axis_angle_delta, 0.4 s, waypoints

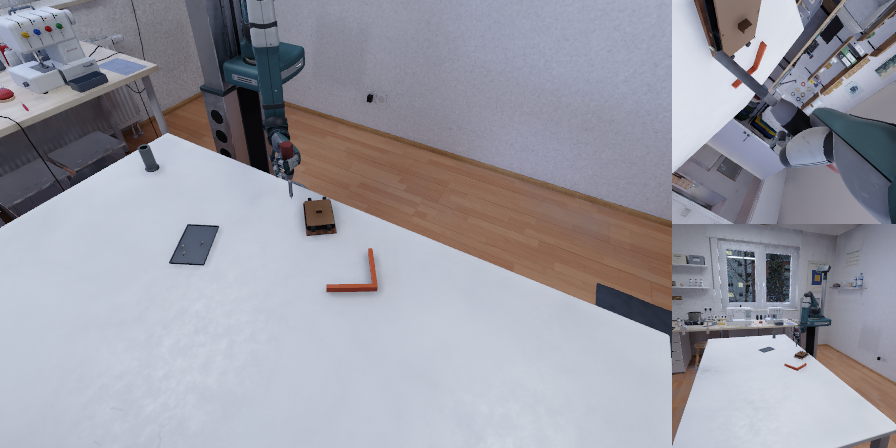R 447 -489 194, 8 -100 -1, 99 8 8, 0, tips 35 65 102, 20 40 65, 6 40 64. Base. Camera 942 -1101 780, -31 63 -71, 89 46 2

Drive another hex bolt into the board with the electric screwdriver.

position: 5.1 7.4 0.0; rotation: 0.04 0.02 1.00 8.3; thumb: 0.0 0.1 0.0; index: 0.1 0.9 -0.7; middle: -0.1 0.4 -0.3
base: 0.0 0.0 0.0
